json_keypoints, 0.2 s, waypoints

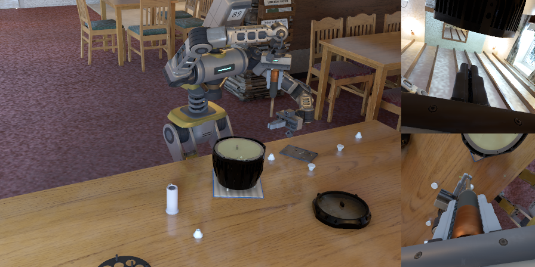R 441 -31 381, 1 0 -100, -77 -64 -1, 31. L 443 -21 206, -3 -100 0, 100 -3 0, 3. Base. Camera 1605 -1303 991, -71 56 -44, 61 79 2
{"right": {"points": [440.5, -30.9, 500.7, 460.6, -14.5, 380.9, 421.7, -46.7, 380.6]}, "left": {"points": [445.8, 98.5, 206.2, 453.9, -21.7, 206.1, 431.4, -21.2, 206.2]}, "base": [0.0, 0.0, 0.000]}

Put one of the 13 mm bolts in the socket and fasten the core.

{"right": {"points": [440.9, -32.2, 484.7, 449.3, -25.6, 364.8, 433.9, -38.3, 364.7]}, "left": {"points": [445.7, 98.5, 206.2, 455.2, -21.8, 206.2, 429.9, -21.2, 206.2]}}
